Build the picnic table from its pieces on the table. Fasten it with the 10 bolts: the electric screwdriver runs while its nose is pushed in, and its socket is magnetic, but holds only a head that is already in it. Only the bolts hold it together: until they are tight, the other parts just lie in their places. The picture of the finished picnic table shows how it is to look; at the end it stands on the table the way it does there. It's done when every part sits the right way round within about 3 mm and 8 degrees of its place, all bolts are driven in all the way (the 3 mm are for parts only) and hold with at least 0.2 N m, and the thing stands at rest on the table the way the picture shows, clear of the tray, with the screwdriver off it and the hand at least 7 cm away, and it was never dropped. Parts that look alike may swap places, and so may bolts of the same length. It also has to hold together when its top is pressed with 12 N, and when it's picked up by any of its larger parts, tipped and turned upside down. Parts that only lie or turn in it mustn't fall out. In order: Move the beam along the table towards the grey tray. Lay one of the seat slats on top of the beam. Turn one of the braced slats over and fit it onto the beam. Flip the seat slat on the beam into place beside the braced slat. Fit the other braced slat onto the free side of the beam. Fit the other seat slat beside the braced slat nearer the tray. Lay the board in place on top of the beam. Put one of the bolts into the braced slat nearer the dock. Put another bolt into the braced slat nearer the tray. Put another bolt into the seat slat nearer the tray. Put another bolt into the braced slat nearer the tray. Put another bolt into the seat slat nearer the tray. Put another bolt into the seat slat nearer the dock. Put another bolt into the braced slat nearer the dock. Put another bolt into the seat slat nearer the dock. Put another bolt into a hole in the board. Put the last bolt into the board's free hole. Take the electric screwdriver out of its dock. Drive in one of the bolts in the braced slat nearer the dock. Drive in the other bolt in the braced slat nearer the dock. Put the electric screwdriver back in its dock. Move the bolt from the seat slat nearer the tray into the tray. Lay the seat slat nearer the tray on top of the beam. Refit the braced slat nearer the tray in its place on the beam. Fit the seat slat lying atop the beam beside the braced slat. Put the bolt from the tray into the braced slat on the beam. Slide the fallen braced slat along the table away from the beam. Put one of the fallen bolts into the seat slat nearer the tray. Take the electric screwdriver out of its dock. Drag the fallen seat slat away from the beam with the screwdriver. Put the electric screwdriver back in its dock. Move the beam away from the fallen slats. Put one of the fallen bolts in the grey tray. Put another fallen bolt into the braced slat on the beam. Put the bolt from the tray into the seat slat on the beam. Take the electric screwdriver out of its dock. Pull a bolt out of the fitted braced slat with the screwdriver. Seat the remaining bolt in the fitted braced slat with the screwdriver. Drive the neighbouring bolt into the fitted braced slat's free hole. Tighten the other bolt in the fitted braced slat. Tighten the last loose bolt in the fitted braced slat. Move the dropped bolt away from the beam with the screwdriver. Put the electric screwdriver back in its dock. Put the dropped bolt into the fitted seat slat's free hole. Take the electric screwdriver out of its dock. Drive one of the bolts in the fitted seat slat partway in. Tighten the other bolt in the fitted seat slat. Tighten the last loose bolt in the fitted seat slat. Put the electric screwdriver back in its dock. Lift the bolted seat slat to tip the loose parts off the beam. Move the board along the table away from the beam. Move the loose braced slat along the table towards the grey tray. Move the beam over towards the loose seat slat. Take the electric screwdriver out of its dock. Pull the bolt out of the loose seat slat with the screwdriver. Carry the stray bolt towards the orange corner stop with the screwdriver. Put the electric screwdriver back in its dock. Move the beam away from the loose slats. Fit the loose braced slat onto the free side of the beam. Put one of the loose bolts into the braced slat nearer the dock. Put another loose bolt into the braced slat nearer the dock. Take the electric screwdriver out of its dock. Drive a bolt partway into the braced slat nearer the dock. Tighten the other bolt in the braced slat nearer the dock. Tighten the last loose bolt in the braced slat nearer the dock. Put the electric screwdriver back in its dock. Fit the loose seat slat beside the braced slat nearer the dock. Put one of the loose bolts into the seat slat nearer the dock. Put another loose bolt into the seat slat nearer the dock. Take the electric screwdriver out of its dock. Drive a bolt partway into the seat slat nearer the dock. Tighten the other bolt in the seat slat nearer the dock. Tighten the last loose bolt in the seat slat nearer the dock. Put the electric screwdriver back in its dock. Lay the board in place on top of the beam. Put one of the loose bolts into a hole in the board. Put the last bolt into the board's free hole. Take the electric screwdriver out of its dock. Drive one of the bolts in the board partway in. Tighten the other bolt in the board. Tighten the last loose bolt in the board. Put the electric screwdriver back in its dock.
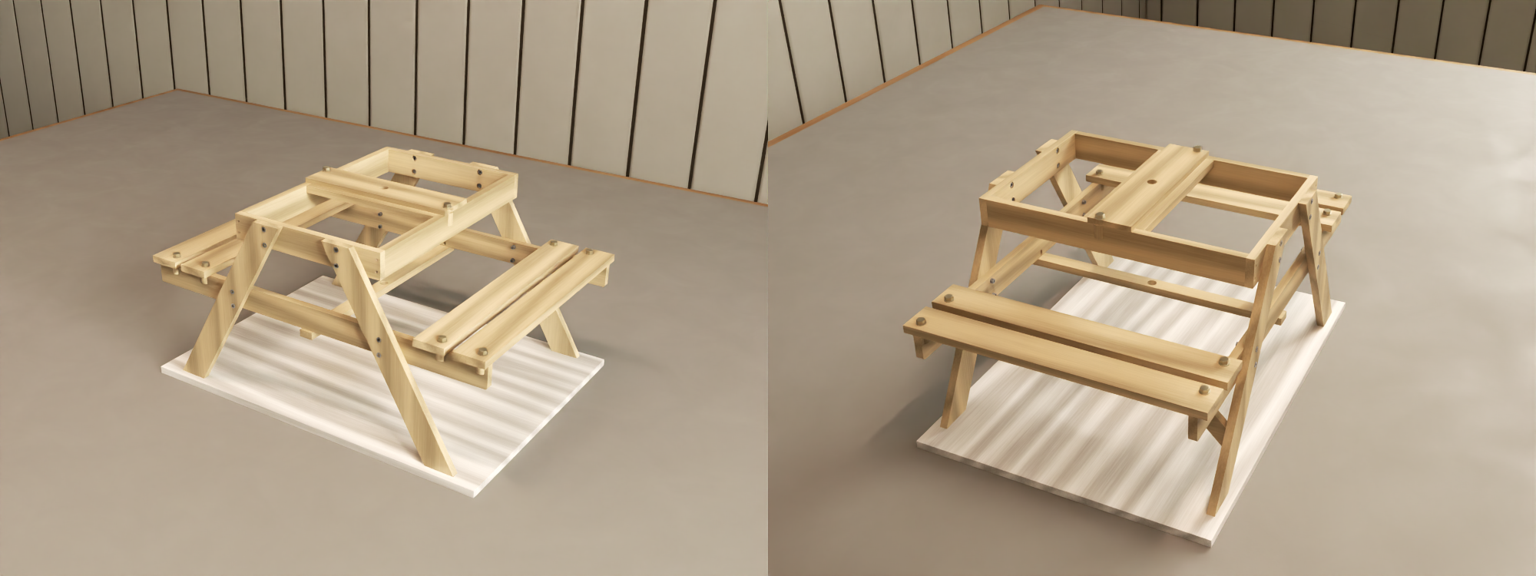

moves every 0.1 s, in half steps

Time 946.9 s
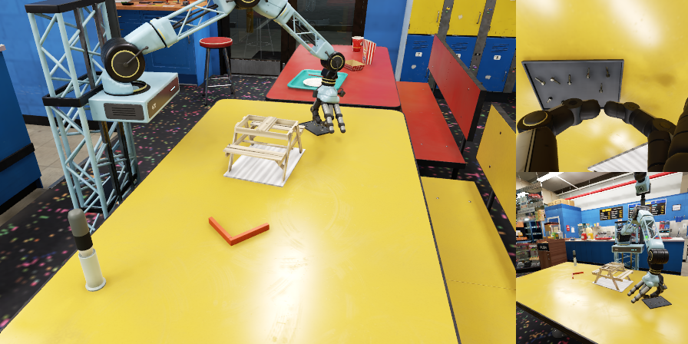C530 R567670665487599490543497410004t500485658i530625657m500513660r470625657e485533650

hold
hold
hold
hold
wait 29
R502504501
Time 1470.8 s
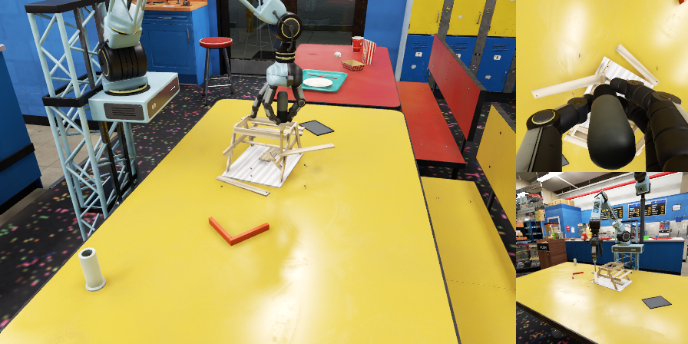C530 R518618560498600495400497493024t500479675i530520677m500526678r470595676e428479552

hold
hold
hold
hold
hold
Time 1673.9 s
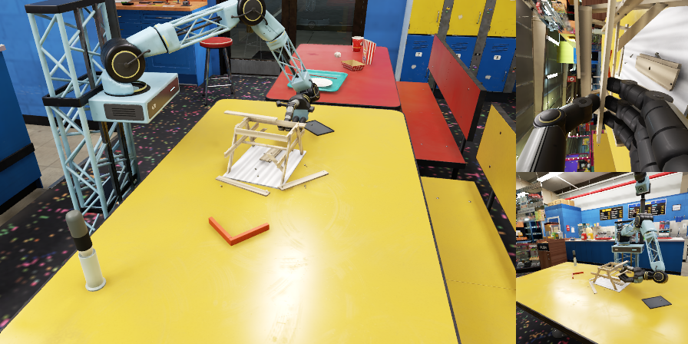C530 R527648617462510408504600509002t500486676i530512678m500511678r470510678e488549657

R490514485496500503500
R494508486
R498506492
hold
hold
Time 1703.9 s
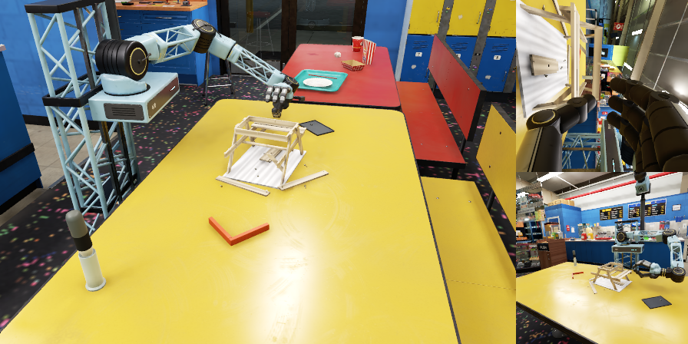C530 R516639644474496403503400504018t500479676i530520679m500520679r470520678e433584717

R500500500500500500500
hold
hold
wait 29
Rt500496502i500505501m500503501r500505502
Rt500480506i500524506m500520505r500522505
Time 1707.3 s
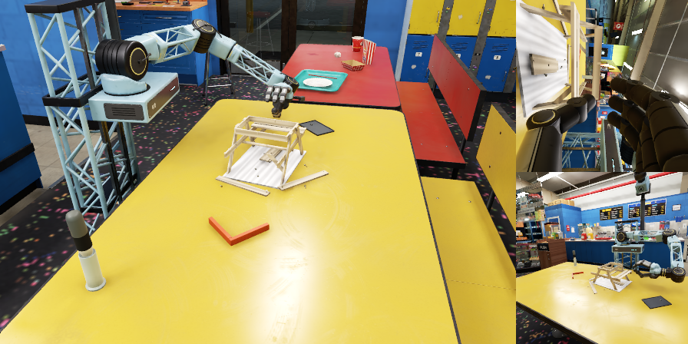C530 R516639644474495404503400504021t500477677i530522679m500521679r470522679e433584717

Rt500454507i500568500m500545505r500570499
Rt500441501i500591482m500556500r500583488
Rt500449495i500578472m500552494r500570481
Rr500537483
Rt500482494i500516489m500515496r500516490
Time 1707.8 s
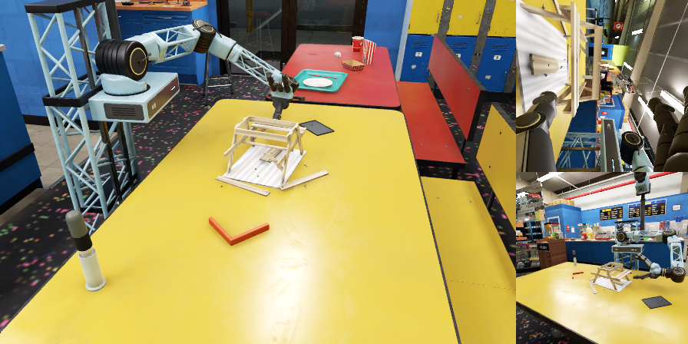C530 R516639644474495404503400504150t500415678i530621660m500588679r470613666e433584717

Rt500489496i500506495r500512490
Rt500494498r500510492
hold
hold
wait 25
Rt500503500m500497500
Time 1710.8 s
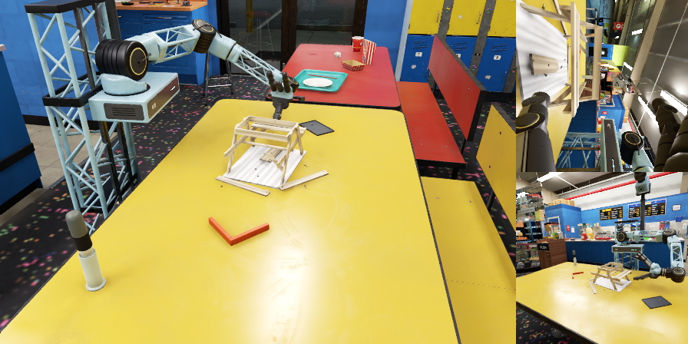C530 R516639644474495404503400504152t500407676i530625657m500590678r470625657e433584717

R504502502503496504500t500507500m500494500
R506504506505492507500t500509500m500491500
R510506510509486514500t500510500m500490500
R515510515513480518500t500510500m500490500
R517512518515476522500t500509500m500490500
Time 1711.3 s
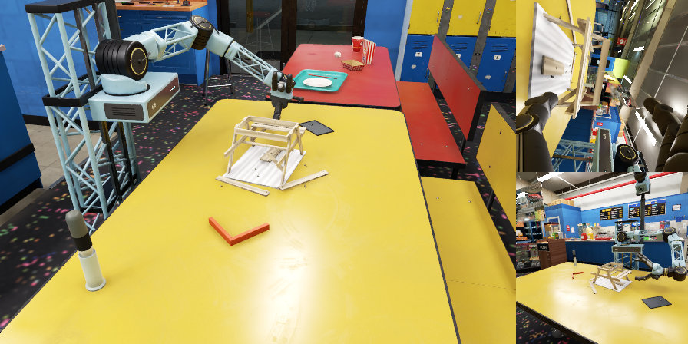C530 R519641647486501401515401497131t500421676i530625657m500576679r470625657e431580718

R521512520516474525500t500507500m500489500
R523514521516472525500t500506500m500489500
R520514522517472523500t500506500m500489500
R521514520517474523500t500507499m500489499
R521512520517474523500t500508499m500489499
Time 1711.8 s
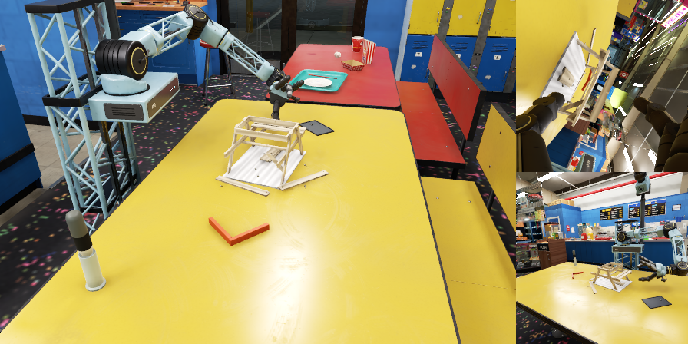C530 R525645652508515401539408489105t500431676i530625657m500559678r470625657e425569720

R524512519518472526500t500508499m500489500
R521512520518472526500t500508500m500489500
R522514519517474523500t500509500m500488495
R522514519517474523500t500509500m500488489
R525512518519474524500t500510500m500489485
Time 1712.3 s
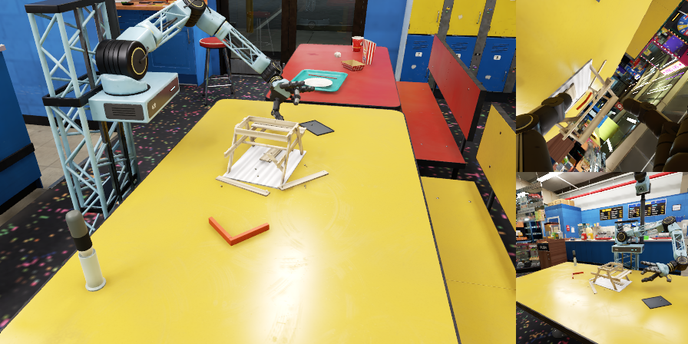C530 R531649658525532408560421489078t500441676i530625657m500542673r470625657e424555718

R523510517519472524500t500509500m500490487
R523510517519472524500t500509498m500491493
R523512517519474524500t500510492m500490497
R524512515519474524500t500511487m500490499
R523512517516474525500t500511484m500489499
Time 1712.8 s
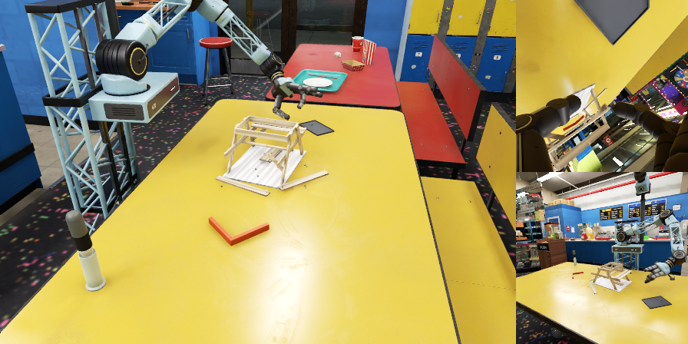C530 R538653663536553423579438495047t500456669i530625657m500527660r470625657e427539711

R525512518516474525500t500510489m500489500
R526512519519474524500t500509494m500489500
R526510516519474524500t500508498m500495500
R526512516519474524500t500506500m500496500
R526514516518474526500t500505501
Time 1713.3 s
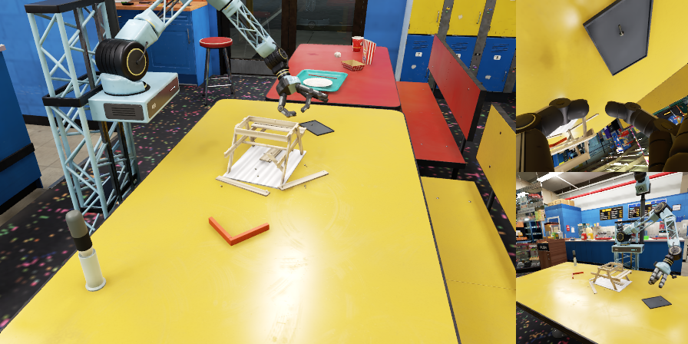C530 R545658669538573444591460509020t500471658i530625657m500514660r470625657e438525699

R526514516518474526500t500506501
R527514517521474525500t500509500
R527514517521476525500t500511500
R528514515518476526500t500502499m500498499
R528514515518474526500t500504497i500496504m500491495r500498502
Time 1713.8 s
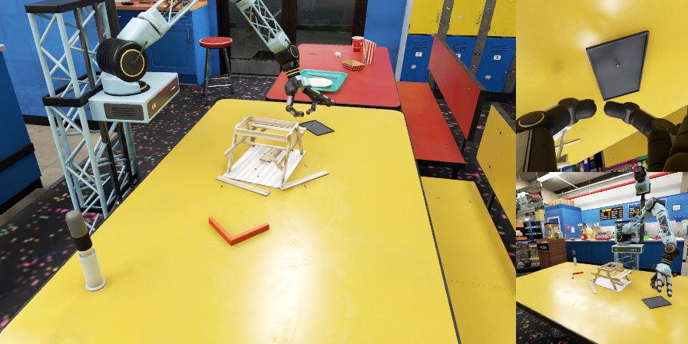C530 R552662674530589464594480528009t500480658i530625657m500512660r470625657e455516679

R528514515520474526500t500508494i500493506m500484490r500494505
R528514515520474526500t500511493i500493506m500483489r500490508
R526516514518476526500t500509496i500492506m500491495
R524520515517478523500t500501503i500506495m500510506r500506495
R518522512516484517500
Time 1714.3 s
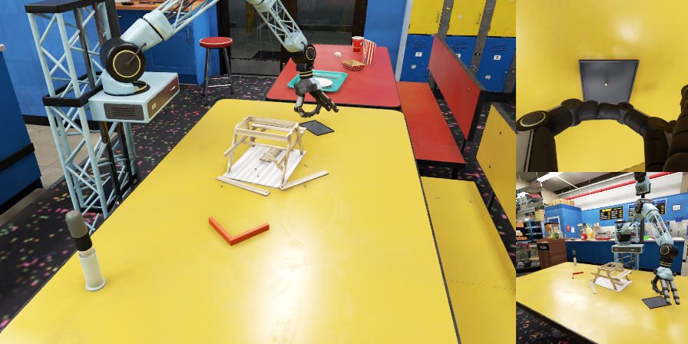C530 R559667679515597484588494547000t500485656i530620661m500506657r470620661e473517656

R514520508511488513500
R506518506
R501514503503498504500
R499506502
hold
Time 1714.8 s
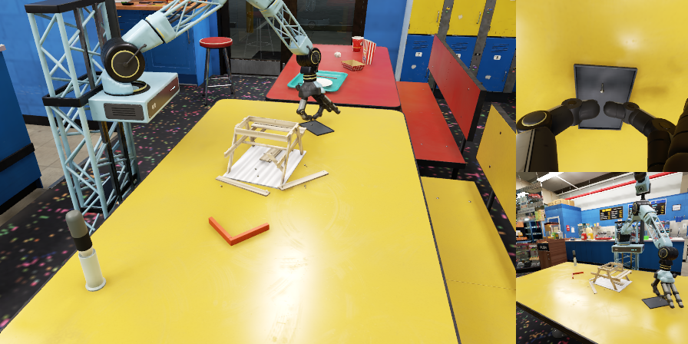C530 R560670680511599488586497550004t500485657i530625657m500512660r470625657e479521650

hold
hold
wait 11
R498506504
R496516507
R498526508500498500500
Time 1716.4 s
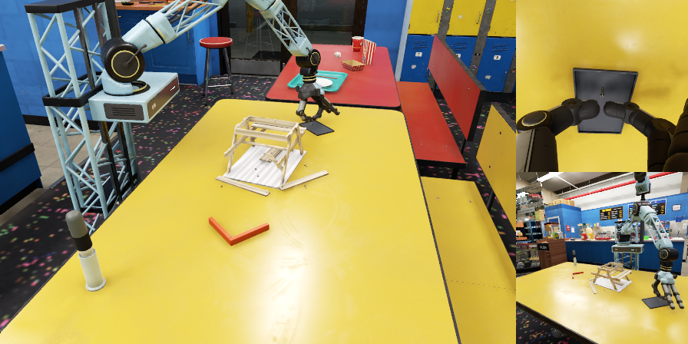C530 R560672681511599488586497550004t500485657i530625657m500512660r470625657e479522651

R499532506
R501526503
R502514501
R501506498
hold
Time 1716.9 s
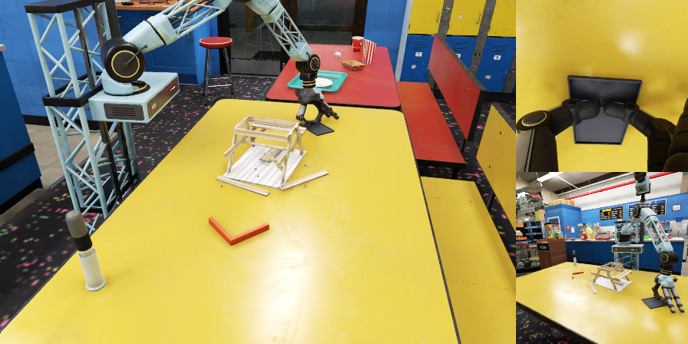C530 R560677682511599488586497551004t500485657i530625657m500512660r470625657e481526652

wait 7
R500500500
Rt500501500m500499500
Rt500505500m500496500
Rm500495500
Rt500505500
Rt500500499m500499500
